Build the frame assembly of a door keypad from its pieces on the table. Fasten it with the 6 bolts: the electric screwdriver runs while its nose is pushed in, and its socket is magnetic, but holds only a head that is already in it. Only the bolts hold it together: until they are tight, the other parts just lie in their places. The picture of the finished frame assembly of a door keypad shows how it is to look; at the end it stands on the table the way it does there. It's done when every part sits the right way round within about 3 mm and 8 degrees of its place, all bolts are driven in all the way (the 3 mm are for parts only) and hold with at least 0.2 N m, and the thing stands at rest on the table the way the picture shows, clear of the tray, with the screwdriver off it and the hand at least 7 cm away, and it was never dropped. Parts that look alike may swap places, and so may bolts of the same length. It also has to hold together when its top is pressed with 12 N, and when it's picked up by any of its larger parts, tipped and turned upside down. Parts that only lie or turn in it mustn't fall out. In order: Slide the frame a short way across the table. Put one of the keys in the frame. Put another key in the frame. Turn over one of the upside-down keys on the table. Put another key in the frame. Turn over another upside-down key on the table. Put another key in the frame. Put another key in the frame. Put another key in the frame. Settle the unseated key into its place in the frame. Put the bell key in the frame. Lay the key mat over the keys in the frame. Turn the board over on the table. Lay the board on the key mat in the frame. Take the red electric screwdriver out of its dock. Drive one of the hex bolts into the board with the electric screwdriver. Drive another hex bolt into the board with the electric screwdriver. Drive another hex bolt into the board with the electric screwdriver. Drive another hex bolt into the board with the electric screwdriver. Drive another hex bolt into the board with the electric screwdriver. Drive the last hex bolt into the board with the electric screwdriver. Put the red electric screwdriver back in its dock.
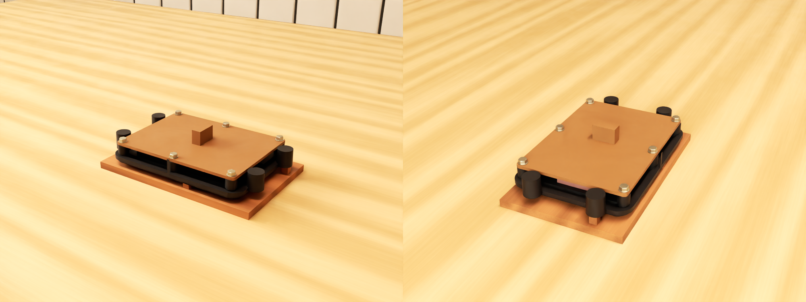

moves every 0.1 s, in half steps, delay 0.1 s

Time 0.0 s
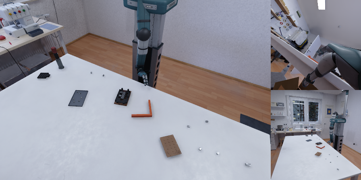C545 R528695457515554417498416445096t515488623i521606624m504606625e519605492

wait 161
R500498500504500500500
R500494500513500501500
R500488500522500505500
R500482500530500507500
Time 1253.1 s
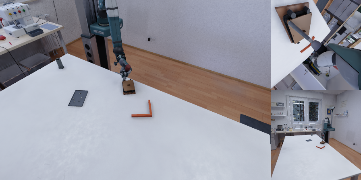C545 R485659439470519407594524475000t535564603i520539566m505539565e461558530

R508496497505498502500
R506486498
R504474499i501509492
R498468505498502494500
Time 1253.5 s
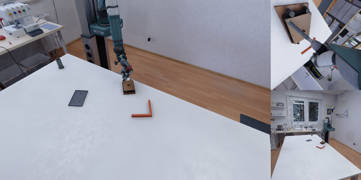C545 R486658438470521407593528477000t535564603i520539566m505539565e461556531

R484474516489504487500
R473482526481506481500
R468482535478506478500
R464482538476506479500
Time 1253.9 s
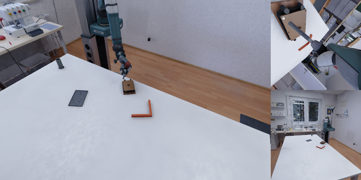C545 R483652441470517406594518473000t535564603i520539566m505539565e460554532

R464486536476506479500
R469492532479504482500
R477494525485504486500i501509491
R483496517489502491500
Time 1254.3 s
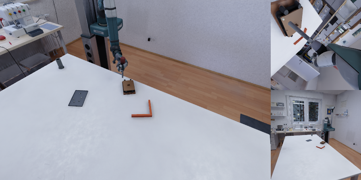C545 R476649449467506406594498467000t535564603i520539566m505539565e459557530

R490498508494502496500
hold
hold
hold
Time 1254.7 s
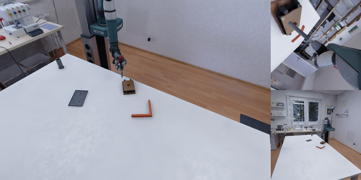C545 R474648451467502406594493467000t535564603i520539566m505539565e459558528

hold
hold
R500500500
hold
Ri502508491
hold
hold
hold
hold
hold
hold
hold
hold
hold
Ri501508491
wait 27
Ri501509491
hold
hold
hold
hold
hold
hold
hold
hold
hold
hold
hold
hold
Rm501508493
hold
hold
hold
hold
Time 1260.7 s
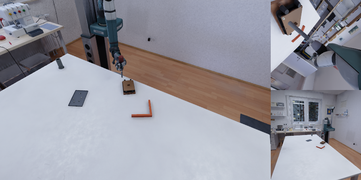C545 R474648451467502406594493467000t535564603i520539566m506539565e459559528

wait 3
R490500484506502500500
R477504466514506504500m500508493
R463508449523510505500
R455510437528512507500
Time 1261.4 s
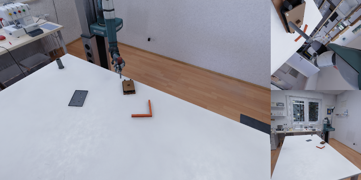C545 R471649446464507407593497463000t535564603i520539566m506539565e457558528

R447514434530512507500
R443516433532512506500
R441516434534512505500
R440514436533512503500
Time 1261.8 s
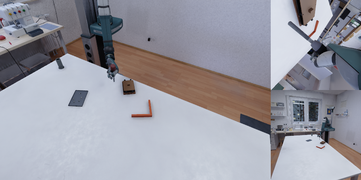C545 R458654431454524414589511456000t535564603i520539566m506539565e450556528

R437516441533512503500
R434520445532512501500i502508491
R432522445532512501500
R431524448532512501500
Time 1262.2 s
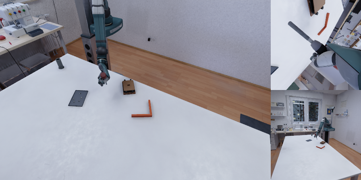C545 R443659419446541427584525452000t535564603i520539566m506539565e444558526

R430526452532512500500
R430526457531512498500
R427524460529512498500
R424524463529512498500
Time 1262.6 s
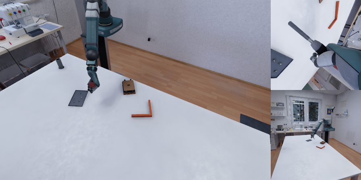C545 R427666409439556443579536451000t535564603i520539566m506539565e437567520

R427524468529510498500
R435524472525510498500
R449518480520508497500
R459514487515506499500
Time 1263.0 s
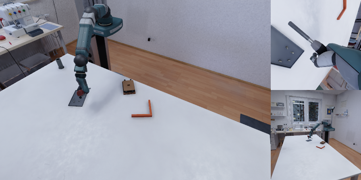C545 R411672403436566460576545453000t535564603i521539566m506539565e430584515

R477506493508504499500m500508493
Ri501508491
hold
hold
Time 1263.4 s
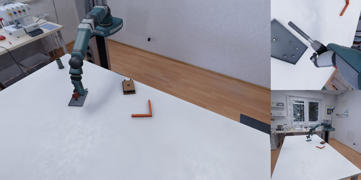C545 R406673401436568465575548454000t535564603i520539566m505539565e427594513

hold
hold
hold
hold
hold
hold
hold
hold
hold
hold
hold
hold
hold
Ri501509491
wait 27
Ri502508491
hold
hold
hold
hold
hold
hold
hold
hold
hold
Ri501508491
hold
hold
hold
hold
hold
hold
hold
hold
hold
hold
hold
hold
R499492504494500500500
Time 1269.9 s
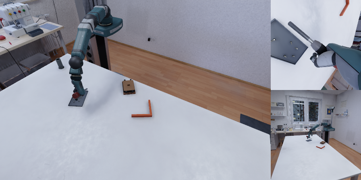C545 R406673401436568465575547454000t535564603i520539566m505539565e427594513

R496486508485502501500
R492478513477502502500
R491476518471502502500
R492474520467502503500
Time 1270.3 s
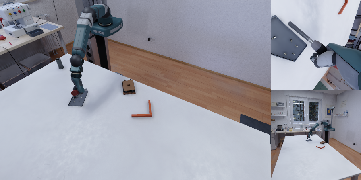C545 R404670403434562457574542447000t535564603i520539566m505539565e427584515

R491474522467502503500
R490476525467502503500
R488478527467502503500i501509491
R489480529467502503500m501509494
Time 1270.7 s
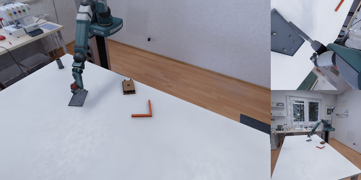C545 R402665408432548445572529437000t535564603i520539566m505539565e426572519

R489482529467502503500
R488484532466502506500
R488484534466502506500
R489486536468502505500m500508493
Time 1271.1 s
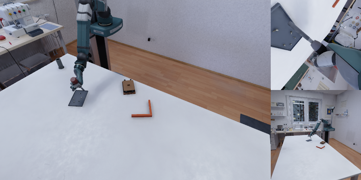C545 R400660414429530436570514430000t535564603i520539566m506539565e425568521

R489490536468502505500
R490492533468502505500
R492496530470502504500
R492498526476502504500
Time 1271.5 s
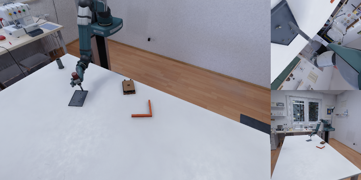C545 R398658421427512432568499427000t535564603i520539566m506539565e423570520

R495498521482502504500
R496498514488502502500
hold
Rm500508493
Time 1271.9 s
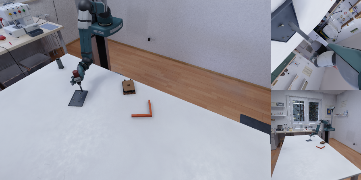C545 R397657425427502432568492427000t535564603i520539566m506539565e422574519

R500500500500500500500
hold
R500498500
hold
hold
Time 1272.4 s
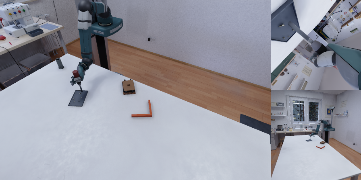C545 R397657425427501432568492427000t535564603i520539566m505539565e422574519

hold
hold
hold
Rm501508492
hold
hold
hold
Rm500508493
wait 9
Ri502508491
hold
hold
hold
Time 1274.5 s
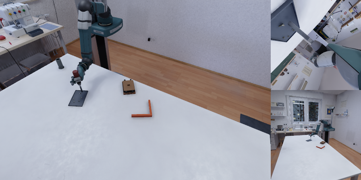C545 R397657425427501432568492427000t535564603i521539566m506539565e422574519

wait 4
R491504505
R482508508499504498500
R486512507
R494512502
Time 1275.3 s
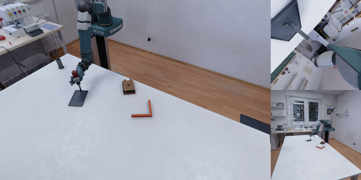C545 R394658426426501433567491426000t535564603i521539566m506539565e421575519

R499508496i501509492
R499502492m500509494
R499500490
R499498490
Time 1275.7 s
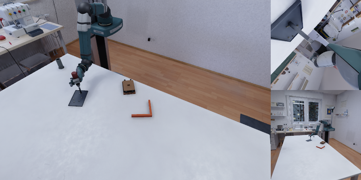C545 R394660425426501433566491426000t535564603i520539566m505539565e421577518

R497498491
R495498491
R495498491m500508493
R493498492
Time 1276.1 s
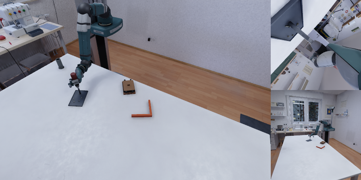C545 R393660423425501433566491426000t535564603i520539566m505539565e421578518

R492498494
R492498496502502499500
R490500497
R489500498i501508491
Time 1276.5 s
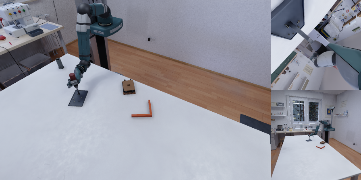C545 R391660422425501434566492425000t535564603i520539566m505539565e420579518

R489500500
R490498501500502500500
R490498501
R491498503m500508492
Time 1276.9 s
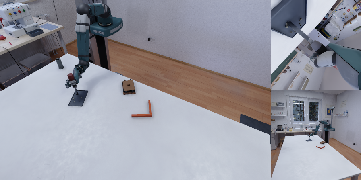C545 R389660421424501435565492424000t535564603i520539566m505539565e419579518

R492498503
hold
R498498501501500497500
hold
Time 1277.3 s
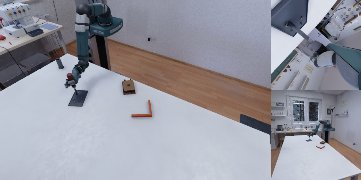C545 R388660422424501436564492424000t535564603i520539566m505539565e418579518

R500492500
R500486500500500500500m501508493
R503484501
R507486502
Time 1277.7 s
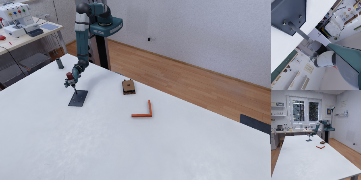C545 R388658422424501436564492424000t535564603i520539566m505539565e418578518

R509490501
R509494501500498500500
hold
hold
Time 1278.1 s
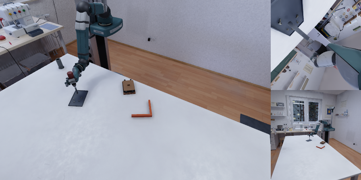C545 R389656422424501435565492424000t535564603i520539566m506539565e419576519

R500500500501500497500
hold
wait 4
Ri502509492
hold
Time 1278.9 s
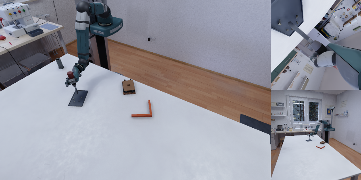C545 R389657422424501435565491424000t535564603i520539566m506539565e419576519

hold
hold
hold
Rm500508493
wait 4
Ri501509491
hold
hold
hold
Rm500509494
hold
hold
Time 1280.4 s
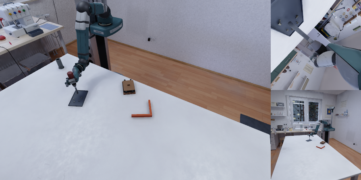C545 R389657422424501435565491424000t535564603i520539566m505539565e419576519

hold
hold
Rm500508493
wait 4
R495500504
R486504507500502500500
R480508509500504500500
